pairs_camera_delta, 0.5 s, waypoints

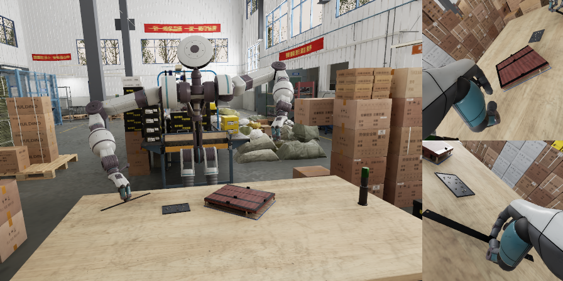R -473 340 1457, 15 99 5, 57 -4 -82, 0, tips 24 44 133, 29 67 135, 9 56 78. L 416 10 1660, 5 100 6, 45 -8 89, 8, tips 24 -38 133, 26 -79 135, 9 -54 93. Base. Camera 630, -3 -98 -19

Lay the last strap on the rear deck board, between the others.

R: position x=+175 y=-9 z=-80 rotation rx=-15.6 ry=-3.0 rz=-16.5 thumb thumb_x=+1 thumb_y=+8 thumb_z=-3 index index_x=+1 index_y=-8 index_z=-4 middle middle_x=+0 middle_y=-1 middle_z=+0 | L: position x=+0 y=+0 z=+0 thumb thumb_x=+0 thumb_y=+1 thumb_z=+1 index index_x=+0 index_y=+1 index_z=+0 middle middle_x=+0 middle_y=+0 middle_z=-1 | base forward=+0 left=+0 turn_left=+0.0
